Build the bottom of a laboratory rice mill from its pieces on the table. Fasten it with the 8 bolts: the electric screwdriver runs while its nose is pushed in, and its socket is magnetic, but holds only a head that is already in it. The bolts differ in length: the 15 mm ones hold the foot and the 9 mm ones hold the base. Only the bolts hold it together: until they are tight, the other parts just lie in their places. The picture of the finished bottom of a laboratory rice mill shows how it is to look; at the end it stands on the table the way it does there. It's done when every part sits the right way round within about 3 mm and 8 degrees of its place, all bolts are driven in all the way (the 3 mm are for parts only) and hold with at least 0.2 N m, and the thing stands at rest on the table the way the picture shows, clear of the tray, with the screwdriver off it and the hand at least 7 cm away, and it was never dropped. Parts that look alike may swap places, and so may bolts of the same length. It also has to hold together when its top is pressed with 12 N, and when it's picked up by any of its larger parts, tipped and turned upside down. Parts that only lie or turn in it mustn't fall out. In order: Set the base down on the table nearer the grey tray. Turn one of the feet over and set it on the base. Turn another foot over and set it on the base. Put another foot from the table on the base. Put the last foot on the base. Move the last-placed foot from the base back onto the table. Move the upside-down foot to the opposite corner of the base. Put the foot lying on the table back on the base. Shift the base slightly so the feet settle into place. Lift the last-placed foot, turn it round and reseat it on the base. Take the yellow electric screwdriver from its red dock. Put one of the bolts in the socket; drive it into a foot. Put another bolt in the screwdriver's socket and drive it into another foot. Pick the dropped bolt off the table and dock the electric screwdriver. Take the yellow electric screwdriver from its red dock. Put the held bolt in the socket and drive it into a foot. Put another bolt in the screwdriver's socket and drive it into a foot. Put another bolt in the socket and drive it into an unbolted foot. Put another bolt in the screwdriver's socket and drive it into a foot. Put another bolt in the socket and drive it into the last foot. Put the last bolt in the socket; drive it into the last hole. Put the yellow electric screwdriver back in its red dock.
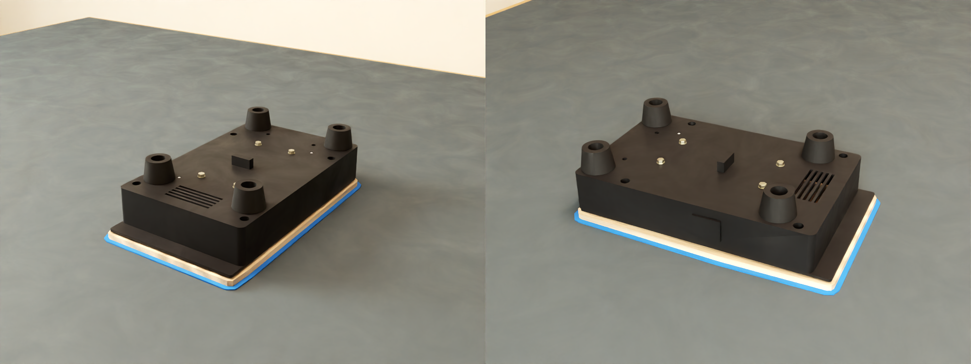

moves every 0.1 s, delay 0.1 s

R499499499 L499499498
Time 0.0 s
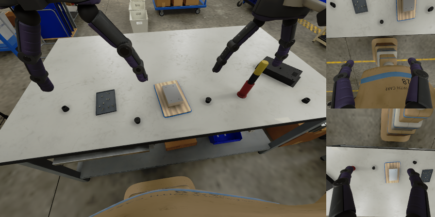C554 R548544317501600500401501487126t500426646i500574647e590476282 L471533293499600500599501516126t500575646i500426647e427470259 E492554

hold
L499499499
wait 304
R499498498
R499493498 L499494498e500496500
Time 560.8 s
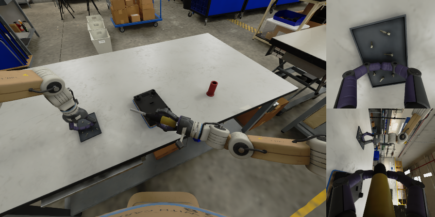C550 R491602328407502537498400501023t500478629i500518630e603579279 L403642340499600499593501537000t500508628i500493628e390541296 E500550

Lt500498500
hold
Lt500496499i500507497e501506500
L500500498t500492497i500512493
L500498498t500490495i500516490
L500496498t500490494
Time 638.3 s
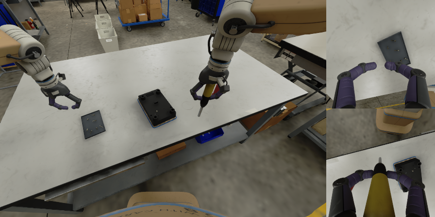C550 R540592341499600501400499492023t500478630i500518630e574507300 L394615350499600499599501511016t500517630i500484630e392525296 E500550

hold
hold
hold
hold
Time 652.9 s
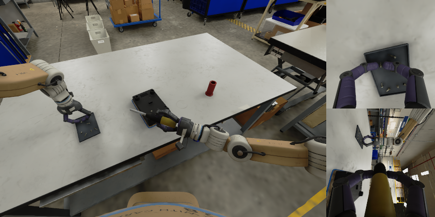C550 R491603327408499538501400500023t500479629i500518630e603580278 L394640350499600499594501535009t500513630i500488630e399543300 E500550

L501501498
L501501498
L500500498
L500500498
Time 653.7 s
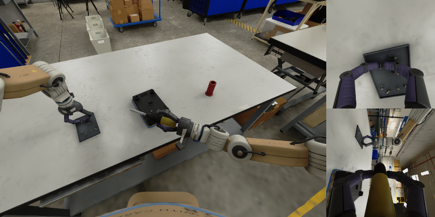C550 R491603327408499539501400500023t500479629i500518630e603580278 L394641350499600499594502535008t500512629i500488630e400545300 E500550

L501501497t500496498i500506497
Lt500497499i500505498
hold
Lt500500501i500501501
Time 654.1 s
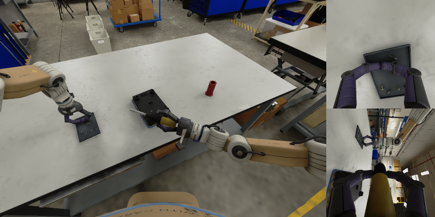C550 R491603327408499538501400500023t500479629i500518630e603580278 L394642350498600499594502535000t500508628i500492627e400545300 E500550

Lt500499500i500503500
Lt500498500
Li500504499
hold
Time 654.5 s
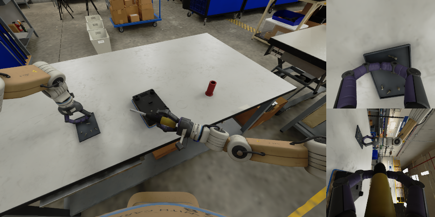C550 R491603327408499538501400500023t500479629i500518630e603580278 L394642350498600499593502535000t500507628i500492628e400545300 E500550

Lt500498499i500505499
R500498499 L501501498
hold
Li500505498
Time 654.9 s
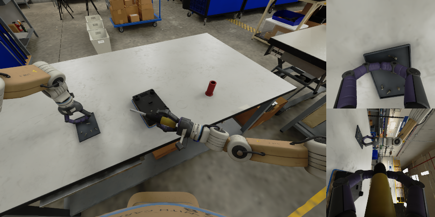C550 R491603327408499539501400500023t500479629i500518630e603580278 L394641350498600499593502535000t500507628i500492629e400545300 E500550

Lt500497499
hold
hold
hold
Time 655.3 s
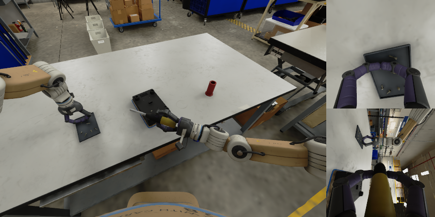C550 R491603327408499538501400500023t500479629i500518630e603580278 L394641350498600499593502536000t500507629i500492629e400545301 E500550

hold
L501500498
L502499498
L503498499
L504498500i500506497
L505498500
L505499500
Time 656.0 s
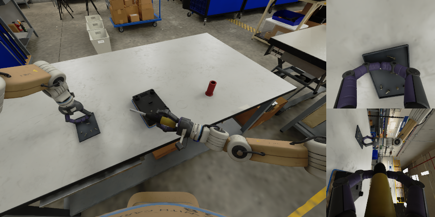C550 R491603327408499538501400500023t500479629i500518630e603580278 L395641350498600499594502535000t500507629i500493629e400545300 E500550

Rt500519487 L504499499t500499499i500503499
Lt500501500i500499500
Lt500503500i500498500
L501498498t500505500i500496500
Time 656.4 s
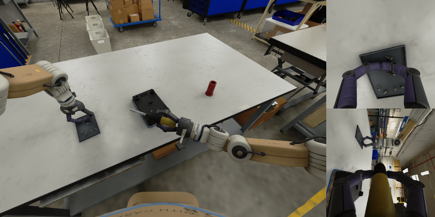C550 R491603327408499538501400500023t500479629i500518630e603580278 L396641351499600499594502535000t500507629i500492629e401545301 E500550

Lt500504501
Lt500503501
hold
hold
hold
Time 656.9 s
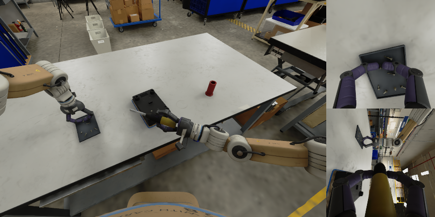C550 R491603327408499538501400500023t500479629i500518630e603580278 L396641351499600499594501535007t500512629i500489629e401545301 E500550

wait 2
L501499498t500501501
L501500498
L501501498
hold
Li500500501
Lt500502502
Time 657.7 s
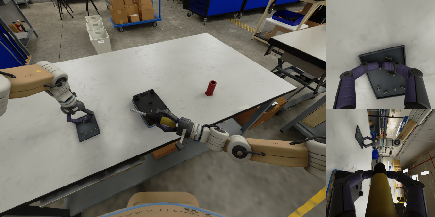C550 R491603327408499538501400500023t500479629i500518630e603580278 L396642351499600499594501535006t500511629i500489629e402545301 E500550

L500501497
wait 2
Lt500499500i500502499
Lt500497499i500505498
hold
L500500497t500497500i500504499
Li500503499
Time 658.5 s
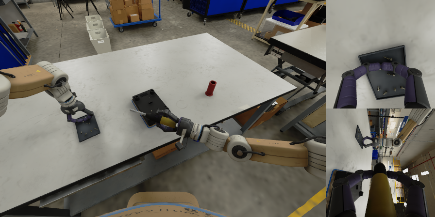C550 R491603327408499538501400500023t500479629i500518630e603580278 L396642351499600499594501535000t500509627i500493628e402545301 E500550

L500500497t500498500
Li500503499
L500501497t500498500
hold
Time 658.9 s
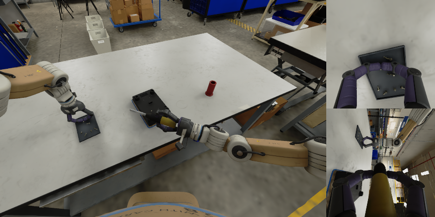C550 R491603327408499538501400500023t500479629i500518630e603580278 L396642351499600500594501535000t500508627i500493628e402545301 E500550

hold
Li500504499
Ri500472482
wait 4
Lt500496499i500507497e502499501
L500500497t500492496i500512493
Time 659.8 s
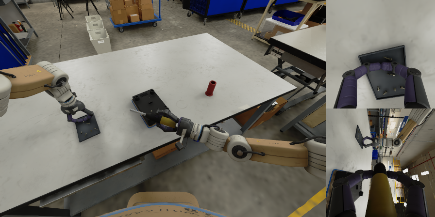C550 R491603327408499538501400500023t500479629i500518630e603580278 L396642351499600500594501535000t500508628i500493628e402545301 E500550

L500499497t500490495i500515491
L500496497i500516489
L500493497t500490494e501501500
L500489498i500517488
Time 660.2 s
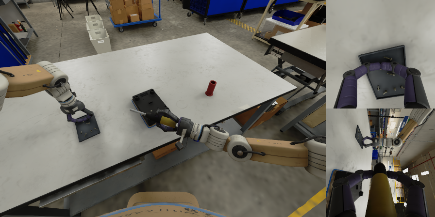C550 R491603327408499538501400500023t500479629i500518630e603580278 L396641351499600499594502535000t500507628i500493629e401543301 E500550

L501487498
L502485498
L502485498
hold
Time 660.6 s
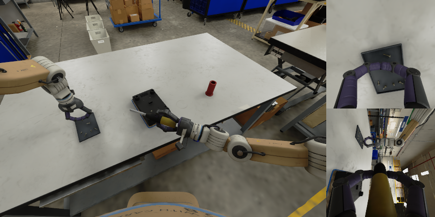C550 R491603327408499538501400500023t500479629i500518630e603580278 L396637351499600500594501535000t500507628i500493629e400541300 E500550

L500496498
hold
L501498498
hold
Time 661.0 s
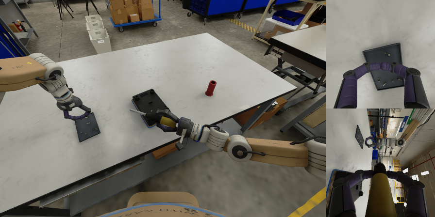C550 R491603327408499538501400500023t500479629i500518630e603580278 L396635351499600499594501535000t500507628i500493629e399539300 E500550

hold
hold
hold
hold
hold
hold
hold
Rt500519488
hold
hold
hold
hold
hold
hold
hold
hold
hold
hold
hold
hold
hold
hold
hold
hold
hold
hold
hold
Li500517487
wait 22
R499498499 L501497498t500490494
R495498501500500501500 L501495498
R491499502 L501491498
R487498504 L503487497500499500500
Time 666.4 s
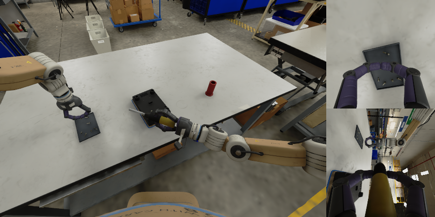C550 R490603328408498538502400500023t500479629i500518630e602581278 L396634351499600499594501535000t500507629i500493629e399539300 E500550

R485498506500501500500 L507483497500497500500
R484498506 L514480497500494500500t500491494
R486498504 L522478496500490500500
R489497504 L531478493500485500500
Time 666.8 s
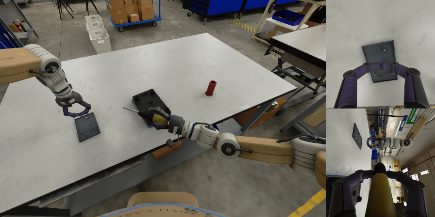C550 R483603330408498539502400500023t500479629i500518630e596583280 L400627350499600500591501541000t500507629i500493629e397534300 E500550

R493497503 L537478492499482500500
R496498501 L541479493499481500500
R498499500 L542478494500481500500
L543478493500480500500e519486506
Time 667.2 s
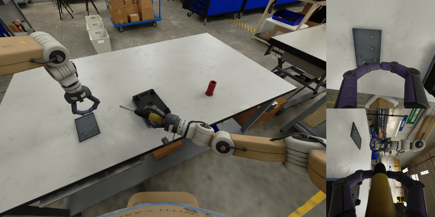C550 R480603332408498539502400500023t500479629i500518630e592583282 L416618348499600500577501564000t500507629i500493629e399530300 E500550

R500498499e498498503 L542479493499480499500e523481507
L541479493499480499500e526481506
L540479494499481500500
L536482494499483500500e526488505
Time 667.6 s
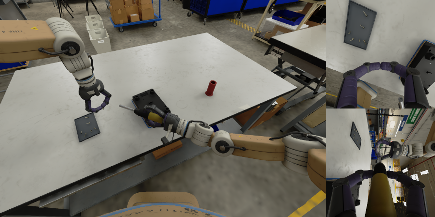C550 R480602332408498539502400500023t500479629i500518630e592582283 L434609346499600499555501584000t500507629i500493629e406521302 E500550

L530485496500485500500
L521489496500490500500
L512494497500494499500i500517486e511496501
L506496498
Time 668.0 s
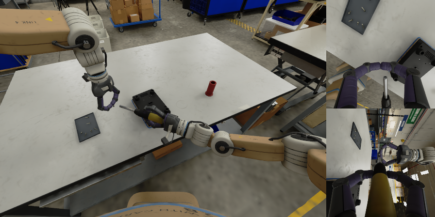C550 R479603332408498539502400500023t500479629i500518630e591583282 L445604344499600499538501592000t500507629i500493629e414518303 E500550

hold
L500498499500500500500
hold
hold
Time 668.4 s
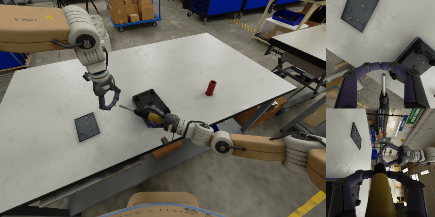C550 R479602332408498539502400500023t500479629i500518630e592583282 L446604344500600499537501593000t500507629i500493629e415516303 E500550

hold
hold
hold
hold
L500499498
hold
hold
hold
hold
hold
hold
hold
hold
hold
hold
hold
Lt500491495
hold
Li500518486
hold
hold
hold
hold
hold
hold
hold
hold
hold
hold
hold
hold
hold
hold
hold
hold
Li500518485
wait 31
R500498499499500501500
R500498499498500501500 L501498498
R501497499495500501500 L502498498
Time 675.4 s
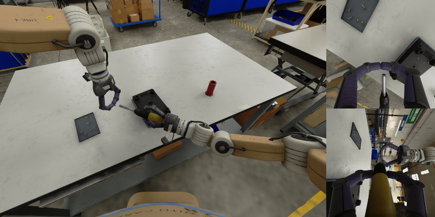C550 R479602332408498539503400501023t500479629i500518630e591583282 L446604344499600499537501593000t500507629i500493629e415516303 E500550

R501497498492500502500 L504498497
R501497498490500503500 L504498497
R502497498488500503500
R502497499488500503500 L501498498
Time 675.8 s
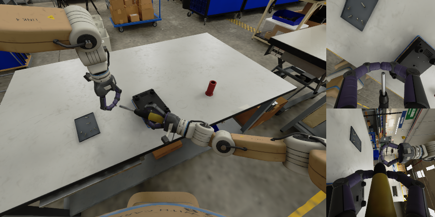C550 R480602332408500539506401514023t500479629i500518630e592583282 L447603344499600499537501593000t500507629i500493629e416516303 E500550

R501497499490500502500
R500497499492500502500
R500497499495500501500 L500499498
R500498499498500501500
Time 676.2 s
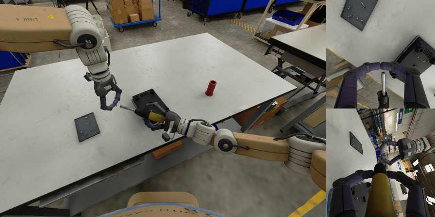C550 R480602332408502539510404528023t500479629i500518630e593583281 L448603344499600499537501593000t500507629i500493629e416516303 E500550

hold
R500498498500500500500
hold
hold
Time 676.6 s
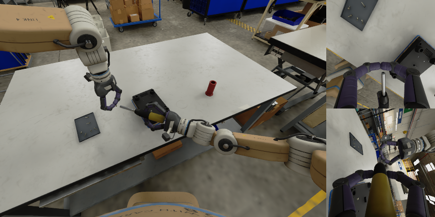C550 R480602332408502539510405529023t500479629i500518630e593583281 L448603344499600499537501593000t500507629i500493629e416516303 E500550

hold
hold
hold
hold
hold
hold
Li500518484
hold
hold
hold
hold
hold
hold
hold
hold
hold
hold
hold
hold
Ri500471481
hold
hold
hold
hold
hold
hold
hold
Lt500492496
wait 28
L502499499
L503499499499500501500
L505500499
L506500499499500501500
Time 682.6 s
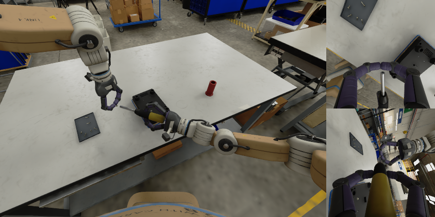C550 R480602332408502539510405529023t500479629i500518630e594583281 L448603344499600498537502593000t500507629i500494629e418516303 E500550

L506500498499500500500
L506499498499500500500
R500498499 L504499498
L502499498
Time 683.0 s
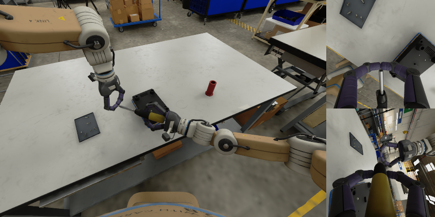C550 R480602332408502539510405529023t500479629i500518630e594583281 L451604344498600496537504593000t500507629i500494629e421517304 E500550

L502499497
L502499497
hold
L502499498
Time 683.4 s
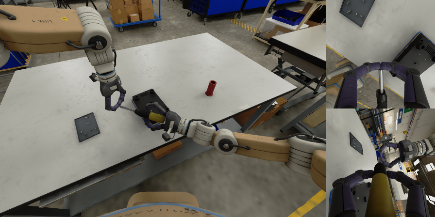C550 R480602332408502539510405529023t500479629i500518630e594583281 L452604343498600496537504593000t500507629i500494629e421517304 E500550

Lt500490495i500519484
Lt500490494i500515490
hold
Li500516490
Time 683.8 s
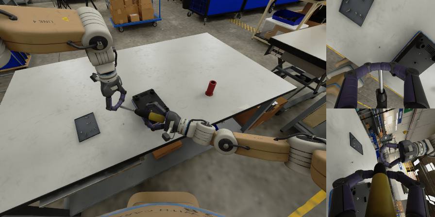C550 R480602332408502539510405529023t500479629i500518630e593583281 L452604343498600496537504593000t500505628i500495628e422517304 E500550

Lt500490493i500516489
hold
Lt500489493i500517489
hold
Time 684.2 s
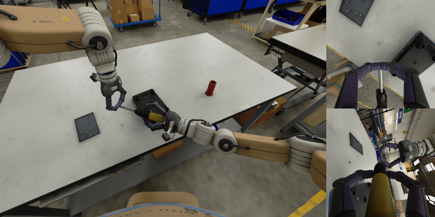C550 R480602332408502539510405529023t500479629i500518630e593583281 L452604343498600496537504593000t500505629i500496629e422517304 E500550

Li500517488
Lt500489492
Li500517488
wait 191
Lt500486490i500520484
R498498497503500499500 L497499499t500484487i500524480
R496499496506500498500 L493499501
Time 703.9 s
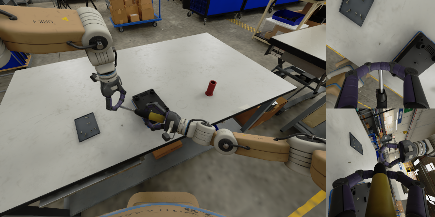C550 R480602332408502539510405528023t500479629i500518630e594583281 L452604343498600496537504593000t500504629i500496630e422517304 E500550

R493499494509500498500 L488500502t500490492i500517487
R490500492512500497500 L483502503500498500500t500501498i500503496
R489500491514500496500 L476505503500495500500t500510501i500491500
R490500491514500496500 L470509502501493500500t500508501i500492501
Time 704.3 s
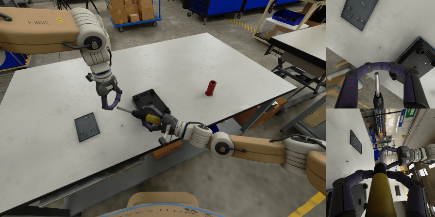C550 R477602329408500539506401513023t500479629i500518630e591584281 L446605345498600496535504594000t500506629i500496629e419518304 E500550

R493500494510500497500 L464513500501490500500t500510502i500489502
R495500495507500498500 L460516500501488500500t500506500
L459518500501487500500
L459518499501487500500
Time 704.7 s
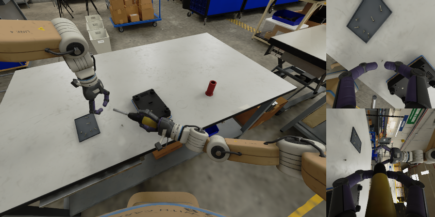C550 R474603327408498539502400500023t500479629i500518630e589585281 L431612346499600497520503598015t500517630i500485631e409521303 E500550

L460516498501487500500i500499500
L460515498501487500500
L462516499501488500500
L466518499501489500500
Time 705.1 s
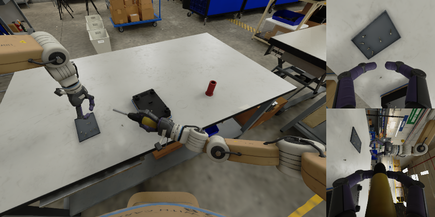C550 R474603327408498539502400500023t500479629i500518630e589586281 L413620346500600498501502600017t500517630i500484631e399527300 E500550

L475519499501492501500
L484519499501495501500
L494518498
L499517498
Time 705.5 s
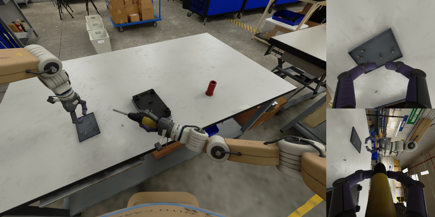C550 R474603327408498539502400500023t500479629i500518630e589586281 L403629346500600498490502599017t500517630i500484631e395533298 E500550

L501512498
L502508498
L502503498
hold
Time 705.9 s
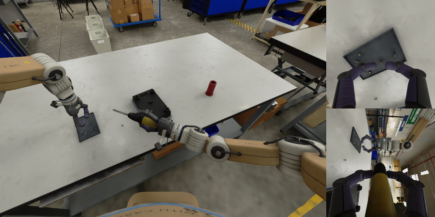C550 R474603327408498539502400500023t500479629i500518630e589586281 L403634346500600498490502600017t500517630i500484631e395537299 E500550

L501498499
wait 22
L501498498500499500500
L501500498500498500500t500497499i500504498
L501502499500496500500t500493497i500510495
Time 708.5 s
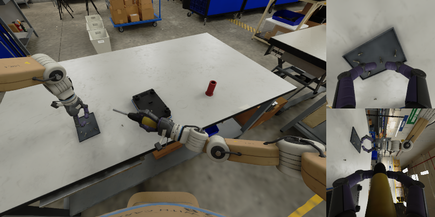C550 R474603327408498539502400500023t500479629i500518630e589586281 L403634346500600499489501599017t500517630i500484631e396537299 E500550

L502505499501493500500t500489494i500517490
L502507498501491500500t500485491i500522485
L501507498500493500500t500489495i500515492
L501506499500495500500t500505504i500492506
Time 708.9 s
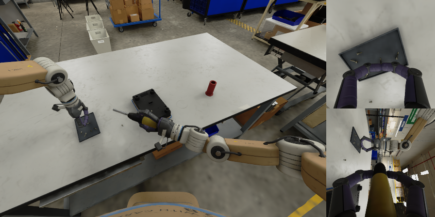C550 R474603327408498539502400500023t500479629i500518630e589586281 L403638346500600499479501598000t500508625i500495625e396539299 E500550

L501504498t500506505
L501501498
Li500496502
hold
